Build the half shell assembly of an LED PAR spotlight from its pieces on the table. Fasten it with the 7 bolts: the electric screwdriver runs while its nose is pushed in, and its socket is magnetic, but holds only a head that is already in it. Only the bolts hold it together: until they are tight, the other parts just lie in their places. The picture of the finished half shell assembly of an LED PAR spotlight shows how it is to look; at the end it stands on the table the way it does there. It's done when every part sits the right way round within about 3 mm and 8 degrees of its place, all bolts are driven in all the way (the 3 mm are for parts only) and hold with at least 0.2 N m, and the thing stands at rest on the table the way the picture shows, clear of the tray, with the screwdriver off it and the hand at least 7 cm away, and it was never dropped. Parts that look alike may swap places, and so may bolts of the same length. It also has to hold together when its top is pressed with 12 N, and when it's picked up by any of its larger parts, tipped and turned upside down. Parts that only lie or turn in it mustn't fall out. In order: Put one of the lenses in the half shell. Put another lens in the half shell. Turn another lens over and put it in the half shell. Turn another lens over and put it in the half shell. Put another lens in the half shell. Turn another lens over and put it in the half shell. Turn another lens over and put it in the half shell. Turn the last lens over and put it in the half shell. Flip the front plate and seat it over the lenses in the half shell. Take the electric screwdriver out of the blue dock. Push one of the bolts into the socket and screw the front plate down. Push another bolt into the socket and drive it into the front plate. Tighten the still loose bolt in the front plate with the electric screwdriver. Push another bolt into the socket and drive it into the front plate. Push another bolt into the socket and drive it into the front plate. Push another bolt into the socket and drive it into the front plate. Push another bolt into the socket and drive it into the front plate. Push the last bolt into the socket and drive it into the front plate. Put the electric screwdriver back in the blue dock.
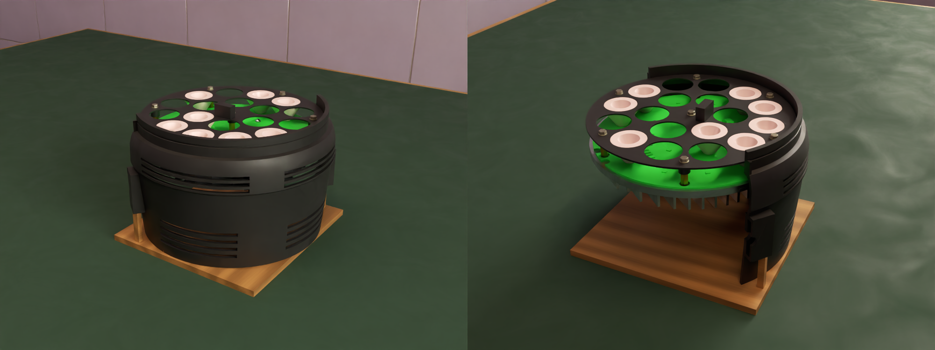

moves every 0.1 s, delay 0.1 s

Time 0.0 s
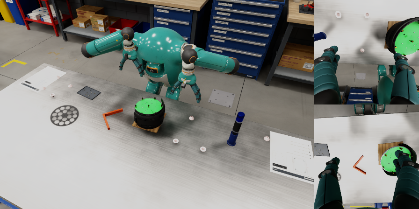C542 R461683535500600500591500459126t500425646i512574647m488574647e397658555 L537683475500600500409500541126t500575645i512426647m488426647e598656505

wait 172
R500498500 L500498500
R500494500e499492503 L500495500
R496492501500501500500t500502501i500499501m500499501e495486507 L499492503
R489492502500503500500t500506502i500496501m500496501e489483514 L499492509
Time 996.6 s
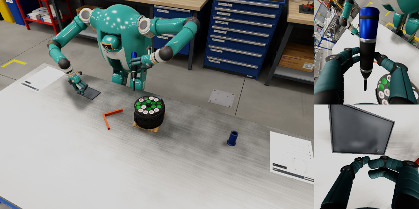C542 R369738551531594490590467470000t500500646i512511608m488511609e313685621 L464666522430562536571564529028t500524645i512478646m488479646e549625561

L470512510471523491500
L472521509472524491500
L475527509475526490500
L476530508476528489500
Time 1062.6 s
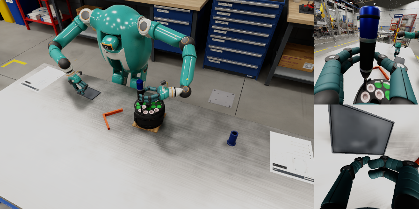C542 R370738551531594490590467470000t500500645i512511608m488511609e313687621 L479683479401500490490501599028t500523646i512478645m488478646e544648550

hold
L500505500
hold
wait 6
Le508525511
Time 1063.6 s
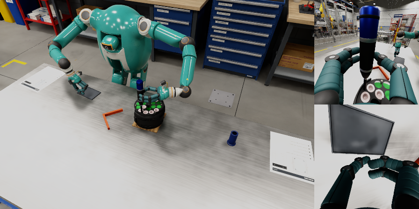C542 R370738551531594490590467470000t500500645i512511608m488511609e313687621 L479683479400500490490501600028t500524646i512478645m488478646e544648550

hold
hold
hold
hold
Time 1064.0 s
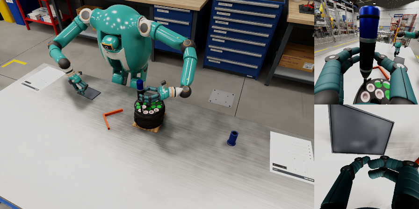C542 R370738551531594490590467470000t500500645i512511608m488511609e313686621 L479683479400500490490501600028t500523646i512478645m488478646e546654553

hold
hold
hold
hold
hold
hold
hold
hold
hold
hold
hold
hold
hold
hold
Li500519493
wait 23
Li500519494
hold
hold
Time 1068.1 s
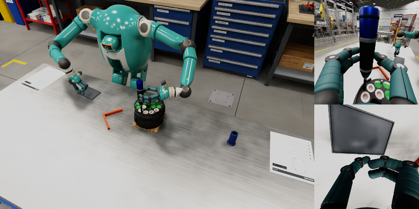C542 R370738551531594490590467470000t500500645i512511608m488511609e313686621 L479683479400500490490501600028t500523645i512478646m488478646e546654553

hold
R500499500 L501504500
R498496500 L501500500
R495491502 L501495500
R489484506500500501500 L502488501501501500500
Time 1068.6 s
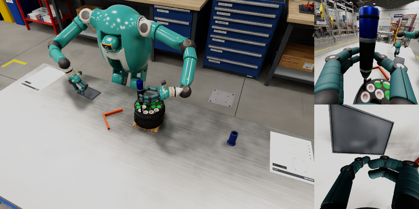C542 R369737551531594490590467470000t500500645i512511608m488511609e312686621 L479682479400500490490501600028t500523645i512478646m488478646e546653553

R481479512501500502500 L505480501501503500500
R472476519501500503500 L513472500499506500500i500519493
R465477525501500504500 L522477501500510499500
R460478527502500504500 L527483501501513500500
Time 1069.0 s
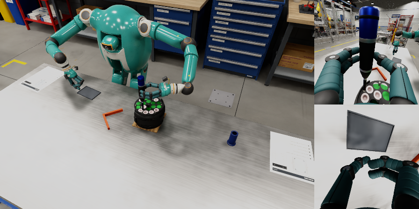C542 R359727557528596490591471470000t500500645i512511608m488511609e305678629 L483674479400501496496500600028t500523645i512478646m488477646e545650551

R458477527503500504500 L529487500501514500500
R458478528503500505500 L523493500500511499500
R458479529502500505500 L515496501500508500500
R457478529502500505500 L507497501
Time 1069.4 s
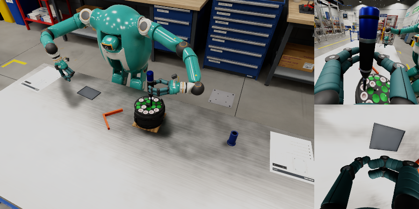C542 R341718569521598493593478469000t500500645i512511608m488511609e298666643 L494670480401502513513499599028t500523645i512478646m488477646e536655543

R457478529502500505500
R458478529502500505500
R458479529502500505500
R457479529502500505500
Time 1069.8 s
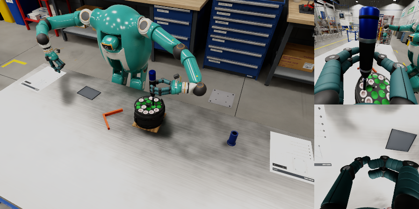C542 R323708581514599495594486469000t500500645i512511608m488511609e295652658 L495669480401501516516499599028t500523645i512478646m488477646e534655542

R458478528503500505500
R457478528503500505500
R458478528502500505500
R460480527502500505500
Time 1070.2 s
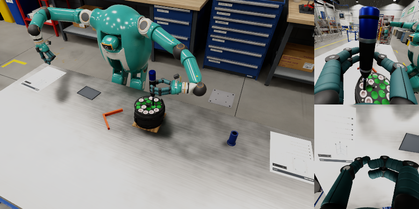C542 R304698593506600498595493468000t500500645i512511608m488511609e297636671 L495669480401501516516499599028t500523645i512478646m488477646e534655542

R465482524502500504500
R474487518501500503500
R484491511
R492496506501500502500
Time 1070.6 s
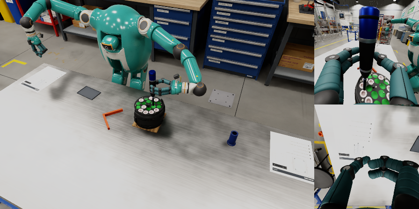C542 R290691602501600499595499468000t500500645i512511608m488511609e301623676 L495669480401501516516499599028t500523645i512478646m488477646e534655542

hold
R500501500500500500500
hold
hold
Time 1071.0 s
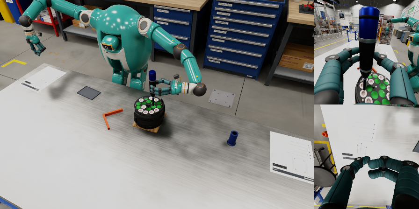C542 R289691603500600500595500468000t500500645i512511608m488511609e301623676 L495669480401501516516499599028t500523645i512478646m488477646e534655542

R500500501
hold
hold
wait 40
B500502500
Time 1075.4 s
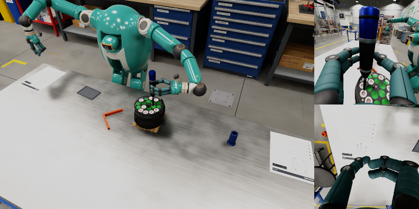C542 R289691603500600500595500468000t500500645i512511608m488511609e301623677 L495669480401501516516499599028t500523645i512478646m488477646e534655542

B500507500
B500512500
B500518500
B500522500
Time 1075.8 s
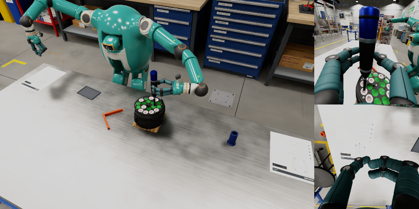C542 R293691601500600500595500468000t500500645i512511608m488511609e306623675 L499669478401501516516499599028t500523645i512478646m488477646e539655540

B500526500
B500530500
B500533500
B500535500
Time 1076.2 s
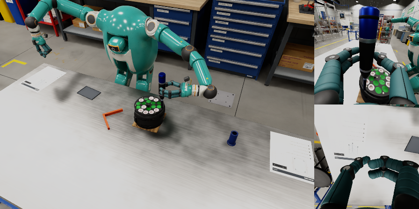C542 R305691596500600500595500468000t500500645i512511608m488511609e317623669 L511669473401501516516499599028t500523645i512478646m488477646e550655535

B500536500
R500500500 B500536500
B500536500
B500536500
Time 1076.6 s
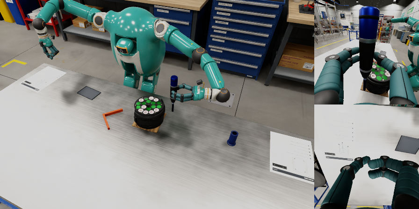C542 R319691590500600500595500468000t500500645i512511608m488511609e331623663 L525669466401501516516499599028t500523645i512478646m488477646e564655528

B500535500
B500532499
B500529499
B500524500
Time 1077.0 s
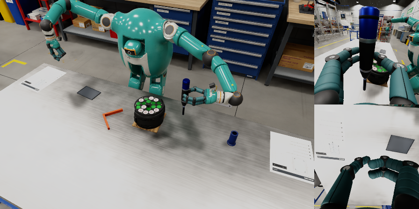C542 R332691584500600500595500468000t500500645i512511608m488511609e344623657 L538670460401501516516499599028t500523645i512478646m488477646e577655522

B500520500
B500516500
B500511500
L499499501 B500505500
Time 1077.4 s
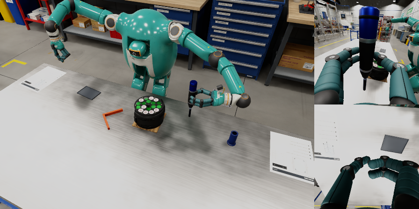C542 R339691581500600500595500468000t500500645i512511608m488511609e351623654 L545670457401501516516499599028t500523645i512478646m488477646e584655520

hold
hold
hold
hold
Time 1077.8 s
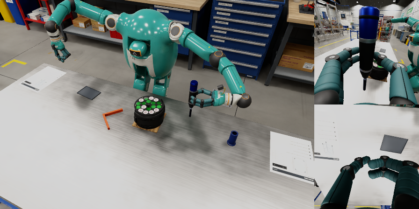C542 R339691581500600500595500468000t500500645i512511608m488511609e351623655 L544669458401501516516499599028t500523645i512478646m488477646e584655520

hold
hold
hold
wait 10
L502500500500499500500
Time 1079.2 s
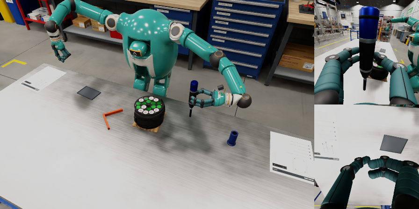C542 R339691581500600500595500468000t500500645i512511608m488511609e351623654 L544669458401501516516499599028t500523645i512478646m488477646e584655520

L507500500500494500500
L514501499500487500500
L525503499500479500500
L534505499500472500500
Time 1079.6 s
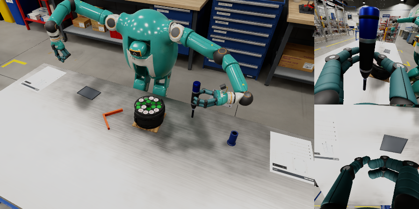C542 R339691581500600500595500468000t500500645i512511608m488511609e351623654 L548670457400501503503499600028t500523645i512478646m488477646e590653525

L539506498499466500500
L541507497499462500500
L541507496500461500500
L541507495500461500500
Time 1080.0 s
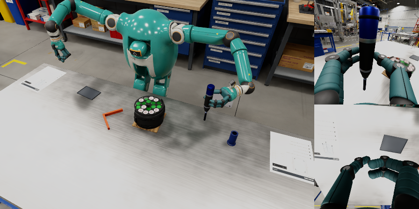C542 R339691581500600500595500468000t500500645i512511608m488511609e351623654 L568674454415501447447500585028t500523645i512478646m488477646e604630545

L541507495500461500500
L542507494500461500500e492472506
L542506494499461501500
L540506494499462501500
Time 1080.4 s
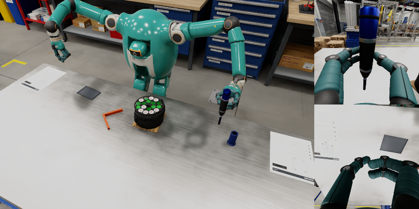C542 R339691581500600500595500468000t500500645i512511608m488511609e351623654 L586677451458501409409500542028t500523645i512478646m488477646e600617547

L539509495499464500500
L533509494499468500500
L525511495499475501500
L516510496499484501500
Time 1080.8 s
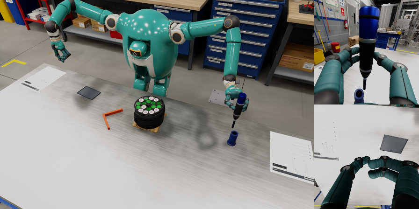C542 R339691581500600500595500468000t500500645i512511608m488511609e351623654 L602683449503501400400500497028t500523645i512478646m488477646e601618547

L507509498499492500500
L502505499499497500500
L500502499
hold
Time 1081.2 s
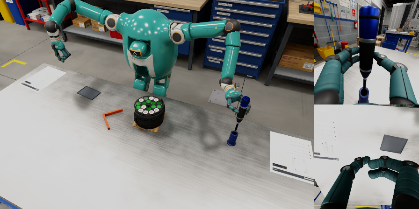C542 R339691581500600500595500468000t500500645i512511608m488511609e351623654 L604686449510501401401500490028t500523645i512478646m488477646e602622547

hold
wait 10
L500500500
L500503500
L500508500
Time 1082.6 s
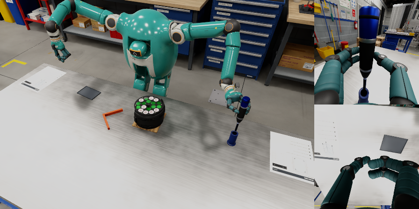C542 R339691581500600500595500468000t500500645i512511608m488511609e351623654 L604686449510501401401500490028t500523645i512478646m488477646e602623546

L501513501
L501518501501500500500
L500522500
L500524500
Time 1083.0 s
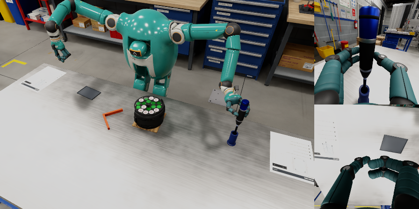C542 R339691581500600500595500468000t500500645i512511608m488511609e351623654 L604693449510501401400500490028t500523645i512478646m488477646e604629546

L500526500
L500525501
L500522501
L499517500
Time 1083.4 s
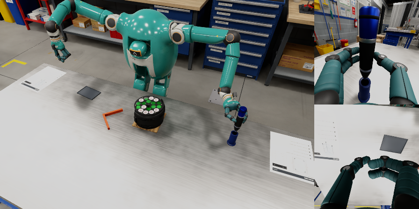C542 R339691581500600500595500468000t500500645i512511608m488511609e351623654 L604704449510501401400500490028t500523645i512478646m488477646e606640545

L499512500
L500505500
L500502501
hold
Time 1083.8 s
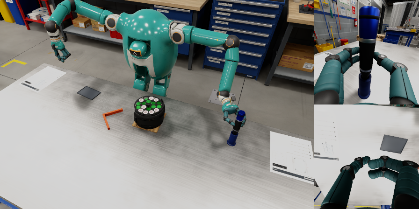C542 R339691581500600500595500468000t500500645i512511608m488511609e351623654 L604709449510501401401500490028t500523645i512478646m488477646e606644545

hold
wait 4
L500500500
L500502500
L500503500
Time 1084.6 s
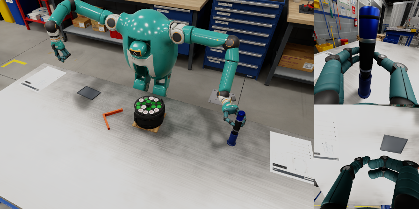C542 R339691581500600500595500468000t500500645i512511608m488511609e351623654 L604709449510502401401500490028t500523645i512478646m488477646e606644545

L500503500
L500502500
L500502501
L500502501
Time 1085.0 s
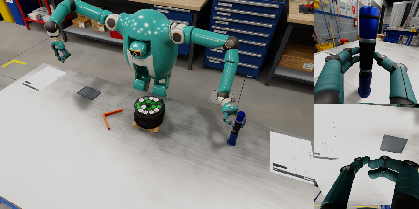C542 R339691581500600500595500468000t500500645i512511608m488511609e351623654 L605711449510502401401500490028t500523645i512478646m488477646e606645545

L500503500
L500503500
L500499501
hold
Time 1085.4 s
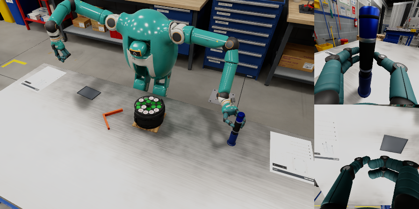C542 R339691581500600500595500468000t500500645i512511608m488511609e351623654 L604711449510501401401500490028t500523645i512478646m488477646e606647545

L500499500
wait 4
L500500500t500477490i500518494m500518494
Lt500489497i500508498m500508498
Lt500501500i500499500m500499500
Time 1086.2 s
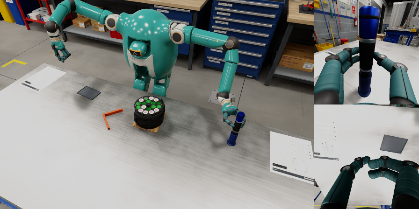C542 R339691581500600500595500468000t500500645i512511608m488511609e351623654 L604711449510501401401500490028t500523645i512478646m488477646e606646545

Lt500502500i500498500m500498500
Lt500503500i500497500m500497500
Lt500503500i500497500m500497500
Lt500510500i500491500m500491500
Lt500510500i500490500m500490500
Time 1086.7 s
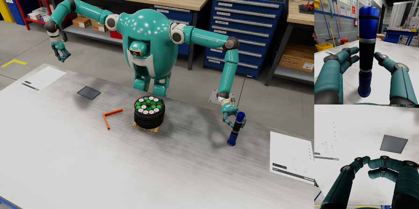C542 R339691581500600500595500468000t500500645i512511608m488511609e351623654 L604711449510501401401500490037t500528646i512473646m488473647e606646545

hold
hold
hold
hold
hold
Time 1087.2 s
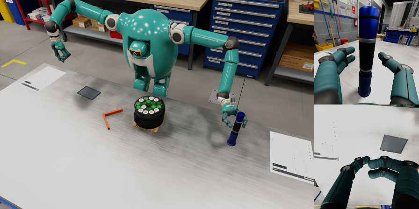C542 R339691581500600500595500468000t500500645i512511608m488511609e351623654 L604711449510501401401500490055t500537646i512464646m488464646e606646545

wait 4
Lt500502500i500499500m500499500
L500500502
L500500505i500498500m500498500
L499499510t500503500i500497500m500497500
L498499514t500501500i500498500m500498500
L498498519t500504500i500495500m500495500
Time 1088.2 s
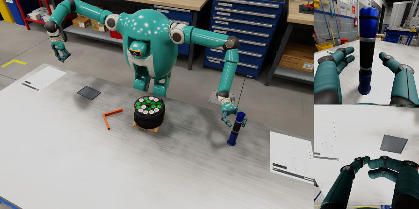C542 R339691581500600500595500468000t500500645i512511608m488511609e351623654 L604711451510502401401500490059t500539646i512463646m488463646e606645545

L498497523t500502500i500498500m500498500
L498491525t500504500i500496500m500496500
L498487525
L498483524
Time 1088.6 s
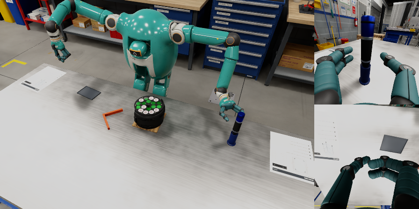C542 R339691581500600500595500468000t500500645i512511608m488511609e351623654 L603708462510502401401500490066t500542646i512459646m488459646e606637547

L498483521
L498486516
L499491511
L500495506
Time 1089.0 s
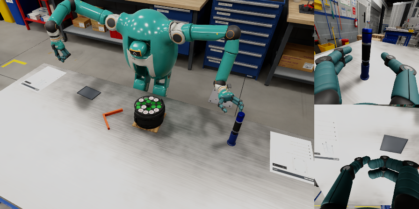C542 R339691581500600500595500468000t500500645i512511608m488511609e351623654 L602702470510502401401500490069t500544646i512458646m488457646e605630547

hold
hold
hold
hold
